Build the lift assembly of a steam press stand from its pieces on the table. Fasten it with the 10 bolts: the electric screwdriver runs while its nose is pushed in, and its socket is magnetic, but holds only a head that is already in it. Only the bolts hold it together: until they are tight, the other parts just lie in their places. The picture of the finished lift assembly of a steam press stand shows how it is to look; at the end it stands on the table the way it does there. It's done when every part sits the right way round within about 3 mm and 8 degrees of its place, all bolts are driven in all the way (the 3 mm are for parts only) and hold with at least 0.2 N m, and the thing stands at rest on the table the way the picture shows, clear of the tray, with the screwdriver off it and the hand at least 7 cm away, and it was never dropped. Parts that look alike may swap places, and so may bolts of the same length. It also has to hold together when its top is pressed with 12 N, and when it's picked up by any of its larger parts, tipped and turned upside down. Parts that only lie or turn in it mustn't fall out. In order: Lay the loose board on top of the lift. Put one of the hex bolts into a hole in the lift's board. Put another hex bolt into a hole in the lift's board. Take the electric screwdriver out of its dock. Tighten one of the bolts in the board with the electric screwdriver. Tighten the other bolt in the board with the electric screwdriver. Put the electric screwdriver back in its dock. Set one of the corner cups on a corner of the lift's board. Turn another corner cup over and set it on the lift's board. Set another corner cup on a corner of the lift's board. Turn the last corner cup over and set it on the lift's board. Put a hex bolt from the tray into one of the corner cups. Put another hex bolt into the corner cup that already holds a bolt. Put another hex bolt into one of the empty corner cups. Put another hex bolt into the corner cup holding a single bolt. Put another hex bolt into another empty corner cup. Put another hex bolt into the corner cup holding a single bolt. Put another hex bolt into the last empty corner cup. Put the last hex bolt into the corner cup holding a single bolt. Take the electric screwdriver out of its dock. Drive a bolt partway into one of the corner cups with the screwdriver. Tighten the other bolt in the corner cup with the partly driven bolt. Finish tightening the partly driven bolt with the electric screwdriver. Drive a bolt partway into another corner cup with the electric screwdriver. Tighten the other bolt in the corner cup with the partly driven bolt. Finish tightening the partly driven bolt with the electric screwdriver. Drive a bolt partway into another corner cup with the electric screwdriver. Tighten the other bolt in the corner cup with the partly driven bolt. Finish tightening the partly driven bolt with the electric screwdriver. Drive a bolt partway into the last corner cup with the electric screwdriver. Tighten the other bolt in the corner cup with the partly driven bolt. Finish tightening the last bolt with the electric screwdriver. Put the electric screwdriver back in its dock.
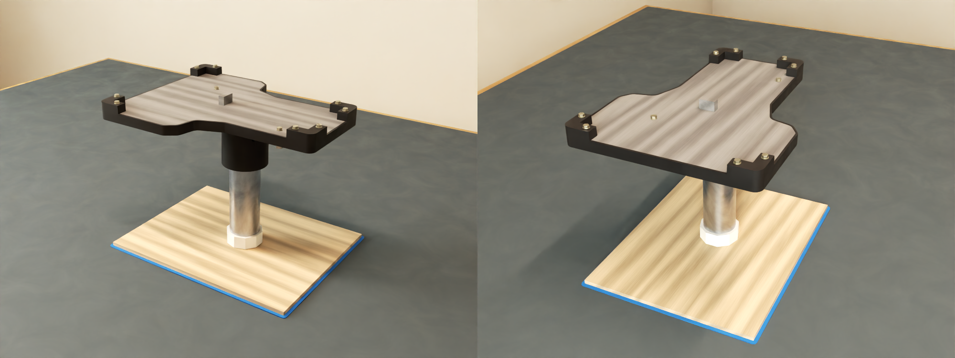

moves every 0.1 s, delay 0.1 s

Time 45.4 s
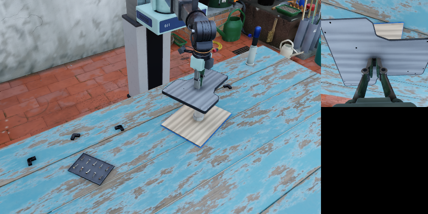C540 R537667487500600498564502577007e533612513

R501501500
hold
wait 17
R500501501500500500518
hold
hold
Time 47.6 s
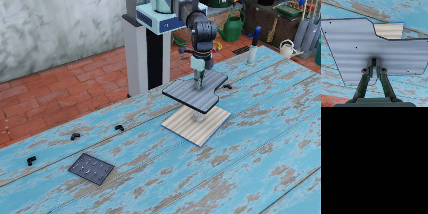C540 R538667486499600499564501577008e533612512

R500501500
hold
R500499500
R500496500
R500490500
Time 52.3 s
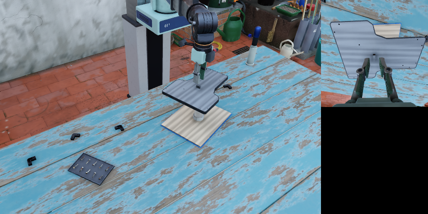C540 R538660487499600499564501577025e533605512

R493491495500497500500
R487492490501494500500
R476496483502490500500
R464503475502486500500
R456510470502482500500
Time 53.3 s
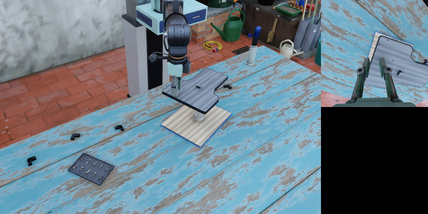C540 R512663469501600504531496595027e511608492

R452520472502478498531
R455521471502478498500
R457521469502478497500
R457522468502478497500
R456523468502478497500
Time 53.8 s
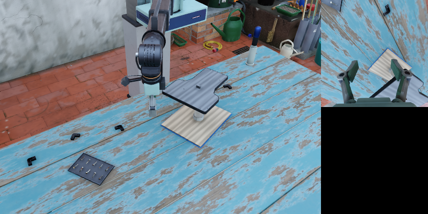C540 R491672455503600508495492600084e492616476

R456524469501478497500
R456523470501478497500
R456523471501478497500
R457520470500478497500
R458518470500478496500
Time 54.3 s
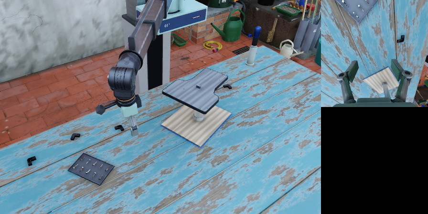C540 R470683441505599512461491592084e472626459

R457517471500478496500
R456518471500478496500
R455519471500478496500
R456520471499479496500
R457521472499479496500
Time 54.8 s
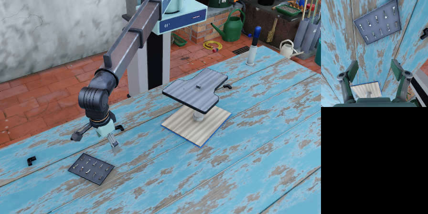C540 R450691428507599514431494572084e453634444

R460521474499480496500
R466517478499483497500
R476512483499487498500
R485506490500492499500
R492503495500496499500
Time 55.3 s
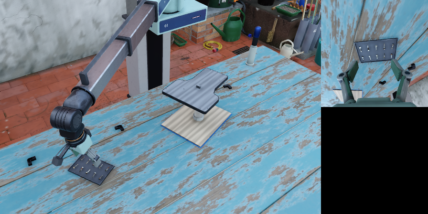C540 R433700417508598515413500549084e436641432

R497502498
R499501499500499500500
hold
hold
hold
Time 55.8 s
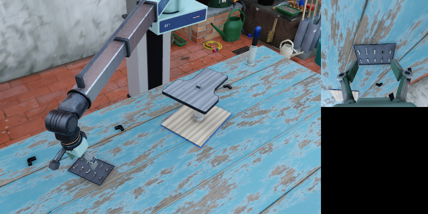C540 R431700416509598516411500545084e434642431

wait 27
R500500500500500500460
R500501500500500500460
R501501500499500500460
R503502499498499501460
R505502497496498502471
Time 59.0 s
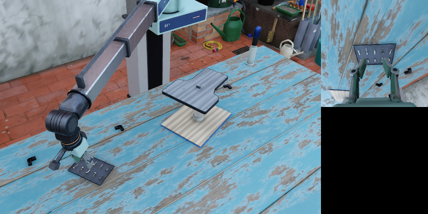C540 R431701416508598516411500545042e434642431

R508504493494497503500
R511505491493496503500
R512506491492496503500
R510505493493496503500
R506504495495497502500
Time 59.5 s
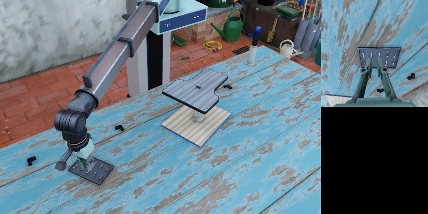C540 R435702413504600507409501541013e440643433

hold
R501501498
hold
hold
hold
hold
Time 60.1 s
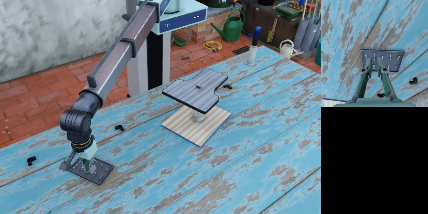C540 R437704411502600503408501538013e443644434

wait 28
R501501501
R501502501
R503505503
R504509506
R505514510
R505517513
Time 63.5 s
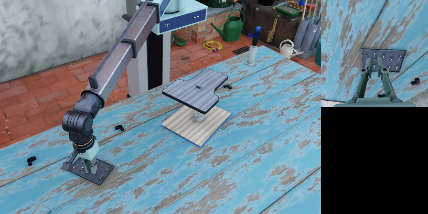C540 R438706413502600503408501538013e444646435

R505518512
R504517509
R502514505
R501510502
R500507501
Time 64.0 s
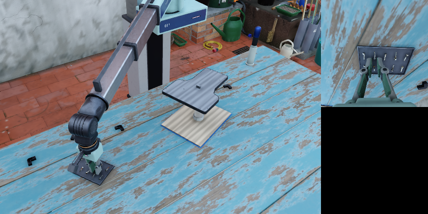C540 R440713417502600503408501538013e445653439

R500506500
hold
hold
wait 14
R499501500500500500494
R499501500500500501494
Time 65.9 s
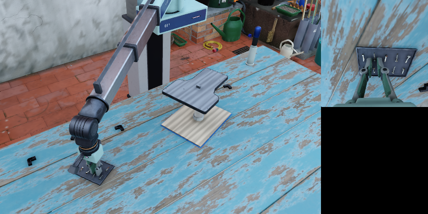C540 R440715417502600503408501538013e445655440

R500501500500500501494
R500501500500500500493
hold
hold
hold
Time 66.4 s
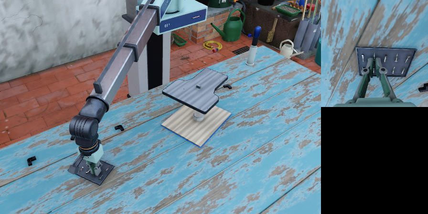C540 R440715417502600503408501538006e445655440

R500499500
R501497500
R503492503
R505486508
R508482515
R511481520
R510486518
